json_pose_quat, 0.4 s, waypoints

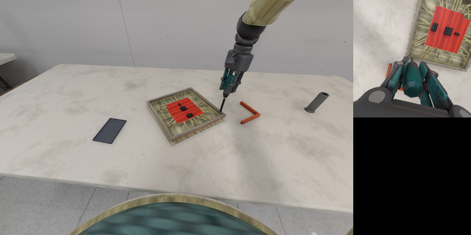R 665 -165 946, -3 5 -100, 83 55 0, 27. Base. Head 6 44. Camera 131 9 1259, 71 8 -70, 11 -99 0
{"arm": {"position": [0.665, -0.165, 0.946], "rotation": [0.028, -0.473, -0.880, -0.016], "gripper": 0.027}, "base": [0.000, 0.000, 0.000], "head": [0.109, 0.775]}

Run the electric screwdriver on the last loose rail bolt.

{"arm": {"position": [0.665, -0.165, 0.941], "rotation": [0.031, -0.474, -0.880, -0.014], "gripper": 0.001}}
